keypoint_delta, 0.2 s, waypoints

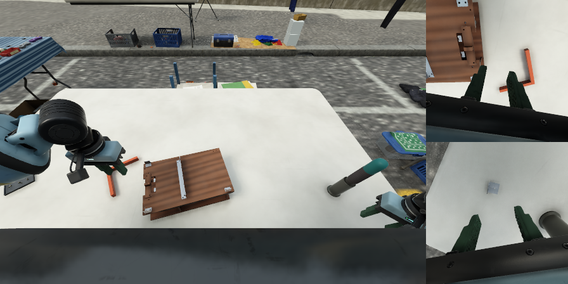R 526 540 105, 0 100 0, -77 0 64, 56. L -298 424 221, 0 100 0, -100 0 0, 34. Base. Camera 605, 0 78 62, 100 0 0

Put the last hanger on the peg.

R501507500500499501500499502 L498500499500500499500500499 B500500500
